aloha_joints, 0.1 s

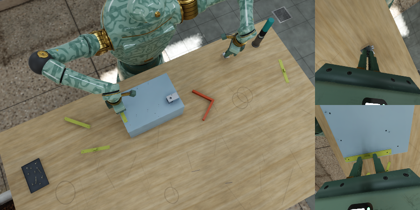R joints -7 128 30 129 141 -79 162, 423 -271 166, 1 3 -100, 100 4 2, 32. L joints 135 96 -113 127 140 -114 -66, 366 389 99, -8 -19 -98, -69 72 -9, 7. Torso joints 172. Base. Camera 862 -271 1384, -29 13 -95, 43 90 0
[2.349, 1.679, -1.969, 2.221, 2.449, -1.992, -1.153, 0.07, -0.123, 2.242, 0.515, 2.257, 2.460, -1.382, 2.824, 0.29, 0.172, 0.000, 0.000, 0.000]

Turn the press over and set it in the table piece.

[2.336, 1.570, -1.946, 2.180, 2.589, -1.898, -1.238, 0.00, -0.092, 2.139, 0.545, 2.276, 2.450, -1.373, 2.710, 0.29, 0.172, 0.000, 0.000, 0.000]
